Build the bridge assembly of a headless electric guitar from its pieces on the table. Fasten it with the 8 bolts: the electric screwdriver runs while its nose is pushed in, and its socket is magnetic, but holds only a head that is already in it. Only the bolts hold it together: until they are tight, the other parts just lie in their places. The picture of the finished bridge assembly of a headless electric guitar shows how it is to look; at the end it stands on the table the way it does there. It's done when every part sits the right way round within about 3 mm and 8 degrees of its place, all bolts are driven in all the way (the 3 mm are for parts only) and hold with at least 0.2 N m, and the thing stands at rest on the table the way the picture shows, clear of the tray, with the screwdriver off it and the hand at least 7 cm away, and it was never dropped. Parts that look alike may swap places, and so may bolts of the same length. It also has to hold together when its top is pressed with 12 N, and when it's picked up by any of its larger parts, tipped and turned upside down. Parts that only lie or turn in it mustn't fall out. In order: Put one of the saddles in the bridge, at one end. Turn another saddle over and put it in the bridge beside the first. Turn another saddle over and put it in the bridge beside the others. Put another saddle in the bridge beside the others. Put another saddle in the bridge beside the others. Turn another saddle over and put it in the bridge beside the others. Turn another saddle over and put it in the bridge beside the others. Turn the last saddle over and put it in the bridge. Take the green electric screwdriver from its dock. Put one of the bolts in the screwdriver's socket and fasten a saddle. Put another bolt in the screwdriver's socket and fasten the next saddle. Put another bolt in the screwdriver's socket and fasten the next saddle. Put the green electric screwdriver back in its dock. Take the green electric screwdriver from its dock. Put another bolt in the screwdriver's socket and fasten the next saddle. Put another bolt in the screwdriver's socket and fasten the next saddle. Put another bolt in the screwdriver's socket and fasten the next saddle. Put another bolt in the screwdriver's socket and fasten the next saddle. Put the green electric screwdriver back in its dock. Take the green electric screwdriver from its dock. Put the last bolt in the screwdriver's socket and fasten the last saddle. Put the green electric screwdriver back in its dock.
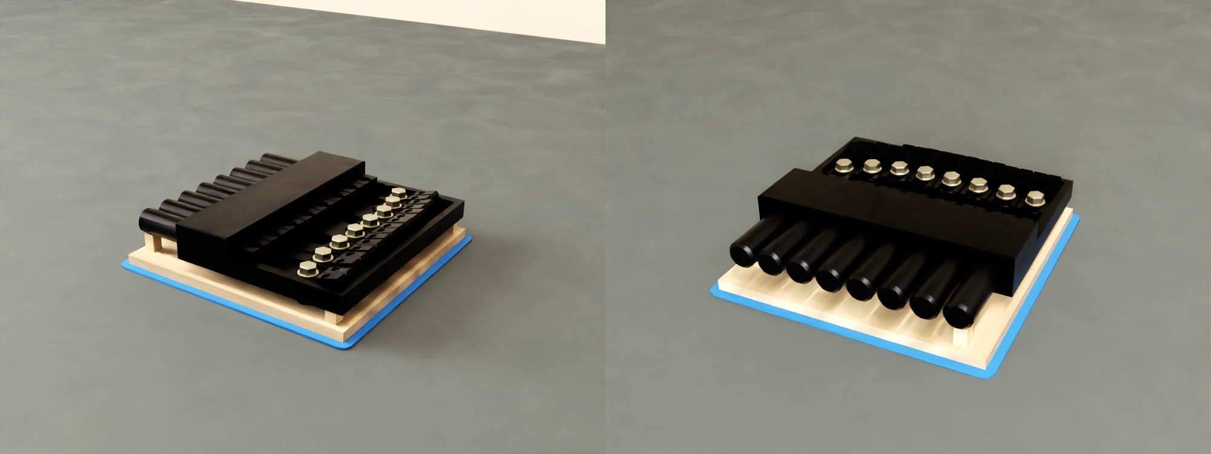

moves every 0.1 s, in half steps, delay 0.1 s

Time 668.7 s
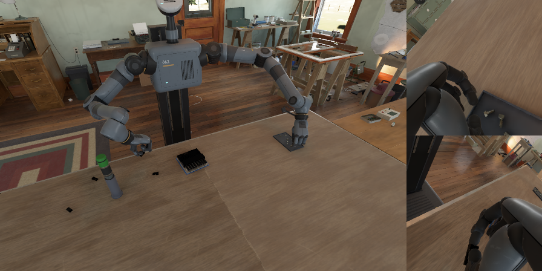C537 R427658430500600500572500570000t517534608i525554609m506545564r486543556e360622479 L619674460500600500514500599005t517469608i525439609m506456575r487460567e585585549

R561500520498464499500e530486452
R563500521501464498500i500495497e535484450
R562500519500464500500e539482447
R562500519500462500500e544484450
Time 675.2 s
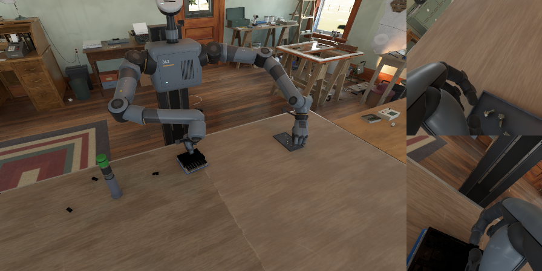C537 R478671446499600500470500596000t517534607i525554609m506545564r486543556e406609444 L619674460500600500514500599005t517469608i525439609m506456575r487460567e585585549

hold
hold
Rt503508495
hold
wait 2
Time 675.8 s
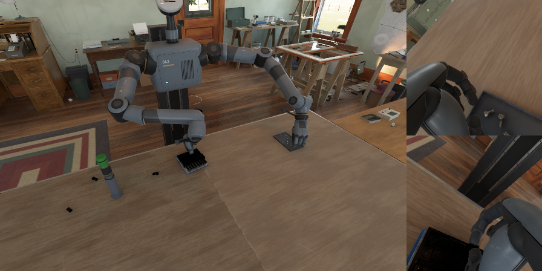C537 R478671446499600500471500596000t517534607i525555609m506545564r486543556e406609444 L619674460500600500514500599005t517469608i525439609m506456575r487460567e585585549

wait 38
R500502500
R502502501
R501504503
hold
R499504502i500496499
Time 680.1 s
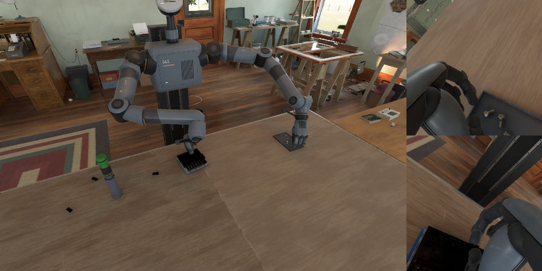C537 R478672446499600500471500596000t517534607i525555609m506545564r486543556e407609445 L619674460500600500514500599005t517469608i525439609m506456575r487460567e585585549

R500504500
R500506500
R500504500
R498504499
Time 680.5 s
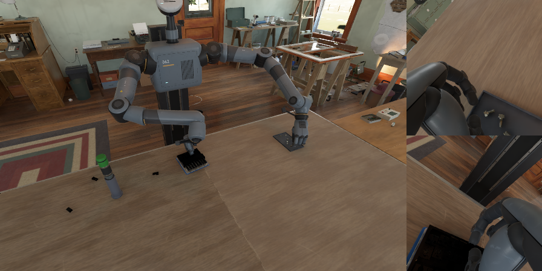C537 R478673446499600500471500596000t517535607i525555610m506545564r486543556e407610445 L619674460500600500514500599005t517469608i525439609m506456575r487460567e585585549

Ri499495498
R498502499
R500502500t500506499i499493496
R500504500t499501502
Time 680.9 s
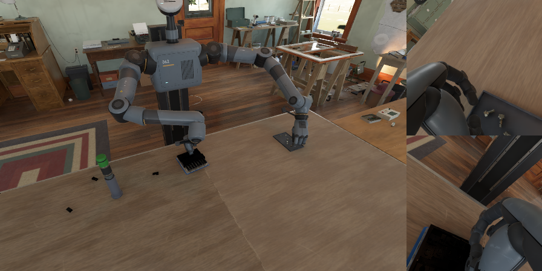C537 R478673446499600500471500596000t519540603i524551608m506545564r486543556e407610445 L619674460500600500514500599005t517469608i525439609m506456575r487460567e585585549

R500504500t499501501i499495497
R500500500t500501501
hold
Rt500502501i500495497
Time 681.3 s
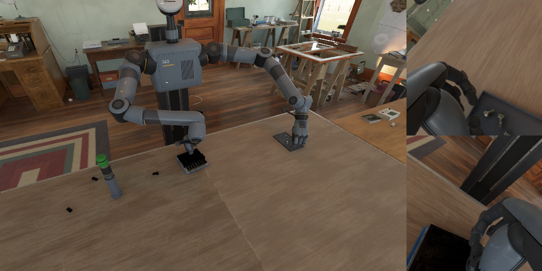C537 R478673446499600500471500596000t518541604i524550608m506545564r486543556e407610445 L619674460500600500514500599005t517469608i525439609m506456575r487460567e585585549

Ri500494497
hold
Rt500502500
Rt500503500
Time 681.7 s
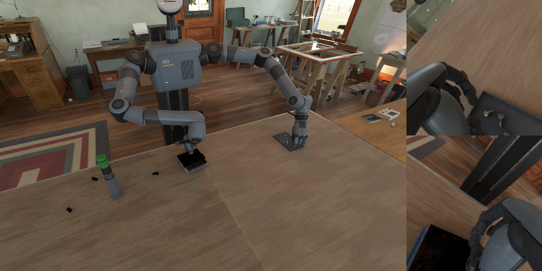C537 R478673446499600500471500596000t518541605i524550609m506545564r486543556e407610445 L619674460500600500514500599005t517469608i525439609m506456575r487460567e585585549

Ri500494496
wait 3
R498500499
R498498499
R500494500
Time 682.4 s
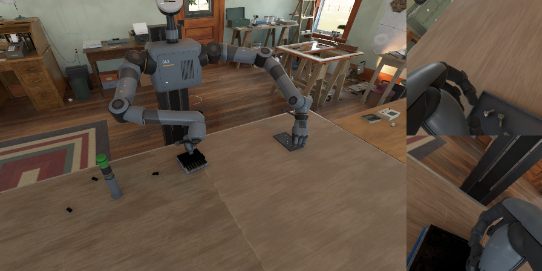C537 R478673446499600500471500596000t518541605i524550609m506545564r486543556e407610445 L619674460500600500514500599005t517469608i525439609m506456575r487460567e585585549

R502488501
R502488501t500503499i499493495
hold
hold
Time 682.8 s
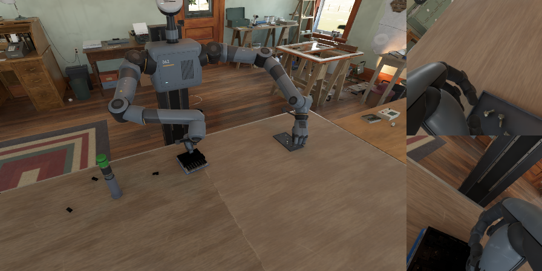C537 R478671446499600500471500596000t518542605i524550609m506545564r486543556e407609445 L619674460500600500514500599005t517469608i525439609m506456575r487460567e585585549

hold
hold
hold
hold
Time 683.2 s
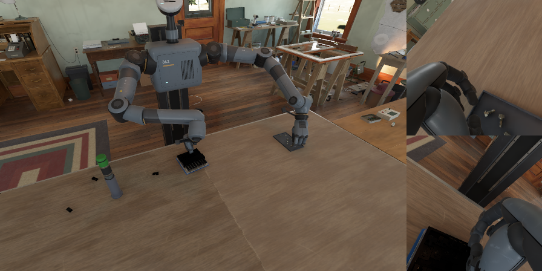C537 R478671446499600500471500596000t518541605i524550609m506545564r486543556e407609444 L619674460500600500514500599005t517469608i525439609m506456575r487460567e585585549

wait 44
R502502501
R502504501
R502506501
R499504502
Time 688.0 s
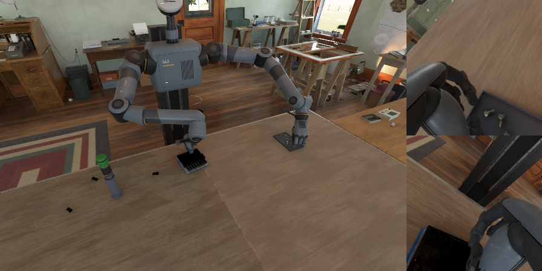C537 R478672446499600500471500596000t518541605i524550609m506545564r486543556e407609445 L619674460500600500514500599005t517469608i525439609m506456575r487460567e585585549

R499504502
R500504500
R498504499
hold
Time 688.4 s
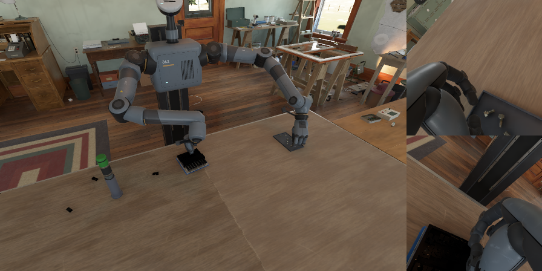C537 R478673446499600500471500596000t518541605i524550609m506545564r486543556e407610445 L619674460500600500514500599005t517469608i525439609m506456575r487460567e585585549

R498504499
R498504499
R500500500
hold
R500500500
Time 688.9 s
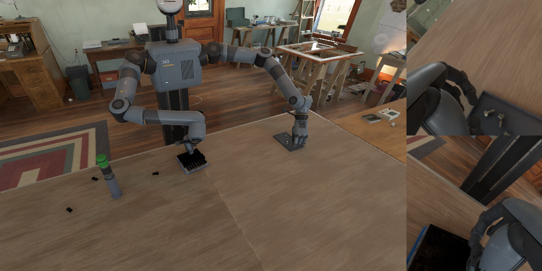C537 R478673446499600500471500596000t518541605i524550609m506545564r486543556e407610445 L619674460500600500514500599005t517469608i525439609m506456575r487460567e585585549

hold
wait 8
R500498500
R498496499
R500492500
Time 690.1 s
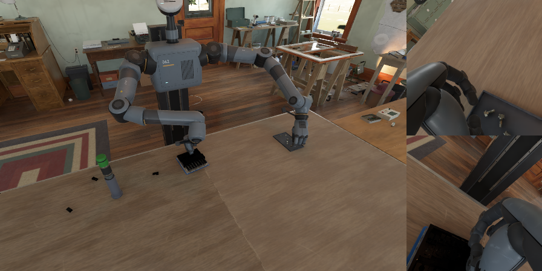C537 R478673446499600500471500596000t518541605i524550609m506545564r486543556e407610445 L619674460500600500514500599005t517469608i525439609m506456575r487460567e585585549

R501490503
R501492503
hold
hold
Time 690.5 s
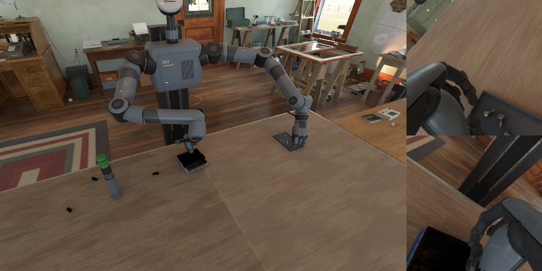C537 R478671446499600500471500596000t518541605i524550609m506545564r486543556e407610445 L619674460500600500514500599005t517469608i525439609m506456575r487460567e585585549

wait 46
R500502500
R502504501
hold
R500502500
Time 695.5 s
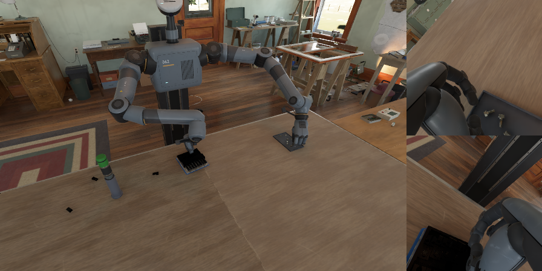C537 R478672446499600500471500596000t518541605i524550609m506545564r486543556e407610445 L619674460500600500514500599005t517469608i525439609m506456575r487460567e585585549

R500504500
R500504500
R500504500
R498504499
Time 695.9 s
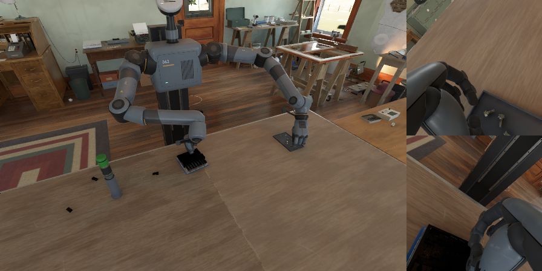C537 R478672446499600500471500596000t518541605i524550609m506545564r486543556e407610445 L619674460500600500514500599005t517469608i525439609m506456575r487460567e585585549

R496504498
R496502498
R497502501
R500500500
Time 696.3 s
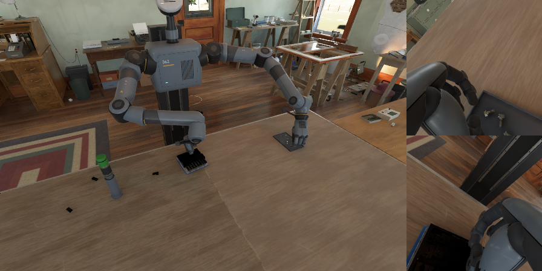C537 R478673446499600500471500596000t518541605i524550609m506545564r486543556e407610445 L619674460500600500514500599005t517469608i525439609m506456575r487460567e585585549

R498500499
hold
Rt501504500
Ri500497498
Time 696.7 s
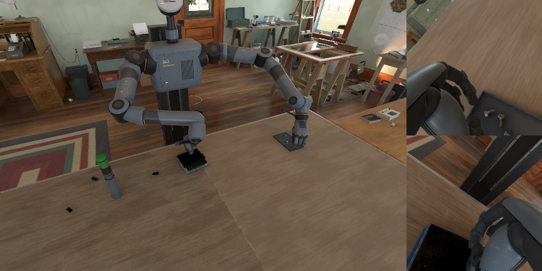C537 R478673446499600500471500596000t517542605i524547607m506545564r486543556e407610445 L619674460500600500514500599005t517469608i525439609m506456575r487460567e585585549

Rt501503500
Rt501502500i500498499r500499501
Rm500500501
Rm500500502
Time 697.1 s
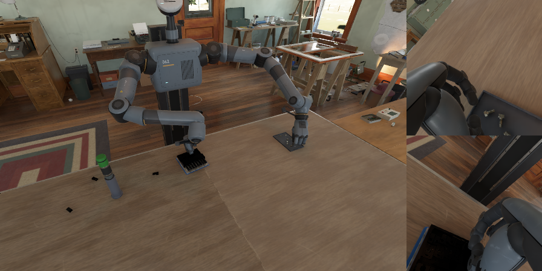C537 R478673446499600500471500596000t517543605i524547607m506545564r486543557e407610445 L619674460500600500514500599005t517469608i525439609m506456575r487460567e585585549

Ri500499499r500500501
Rt501501500m500499502r500500502
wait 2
Rt501498501i500502500m500500503r500499502
Rt501493502i501508501m500500506r500499505
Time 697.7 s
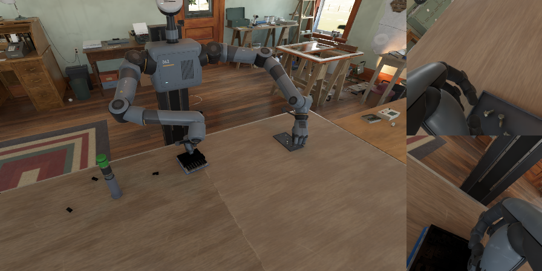C537 R478673446499600500471500596000t517543605i524548608m506544566r487542559e407610445 L619674460500600500514500599005t517469608i525439609m506456575r487460567e585585549

Rt500489503i501512501m500499507r500499506
Rm500500506r500499505
Rt500493502i501508502r500499503
Ri500503501
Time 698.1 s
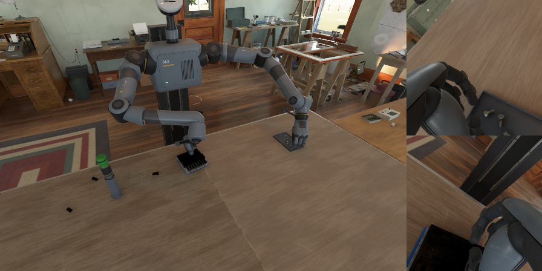C537 R478673446499600500471500596000t517535607i525558608m506543574r487541565e407610445 L619674460500600500514500599005t517469608i525439609m506456575r487460567e585585549

Rt500498500i500501500
R499498502t500498500
R500490500t500499500
R502482501t500497500i500503500
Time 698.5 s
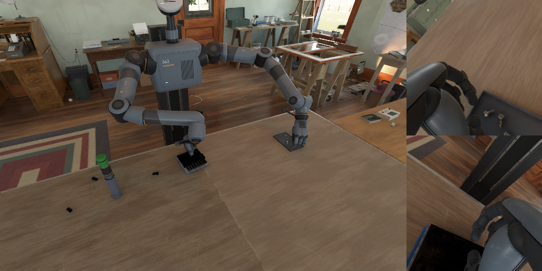C537 R478673446499600500471500596005t517531608i525561609m506544575r487540566e407610445 L619674460500600500514500599005t517469608i525439609m506456575r487460567e585585549

R510470502t500497500i500504500
R514466504
R510478502
R504492502
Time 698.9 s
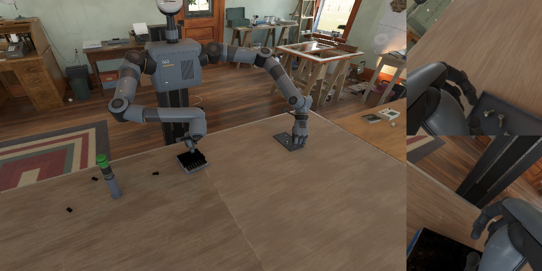C537 R479667446499600500471500596009t517528608i526564609m506544575r487540566e407608444 L619674460500600500514500599005t517469608i525439609m506456575r487460567e585585549

hold
hold
hold
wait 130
R500502500500496500500
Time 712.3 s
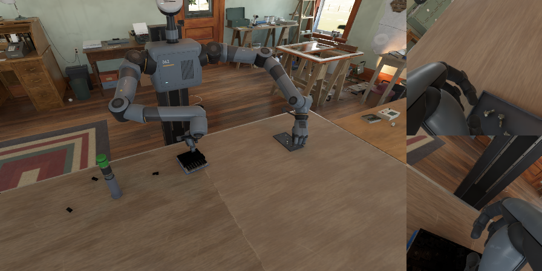C537 R480666447499600500471500596010t517528608i526565609m506544575r487540566e408608444 L619674460500600500514500599005t517469608i525439609m506456575r487460567e585585549

R500504500500486500500t500503499i500498499m500500499
R497504501500474500500t501505498i500495498m500500497r500500498e517482492
R496506500500468500500t501507497i500494497r500500497e519468487
R495508498500468500500i500495498m500500497r500500497e519466487
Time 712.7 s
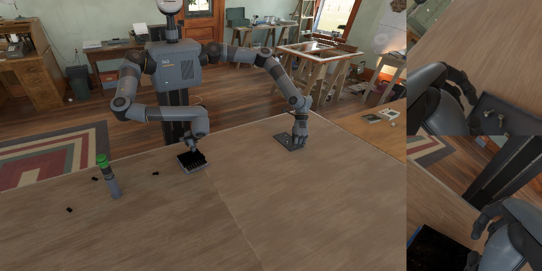C537 R479667447500600500458500591005t518531607i525562607m506544573r487540565e410607443 L619674460500600500514500599005t517469608i525439609m506456575r487460567e585585549

R495518498500470500500t500504499m500500497r500500497e519476491
R494520499500476500500t499495503i500504503m500499500r500500499
R496512500500486500500t499495503i500504503m500500504r500500504
hold
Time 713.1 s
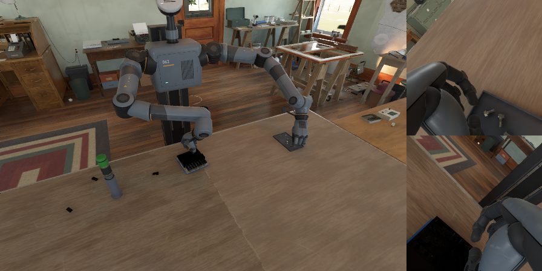C537 R478671446500600500441500581002t518533607i525561608m506543571r487540563e414602441 L619674460500600500514500599005t517469608i525439609m506456575r487460567e585585549

hold
hold
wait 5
R500502500
R500504500
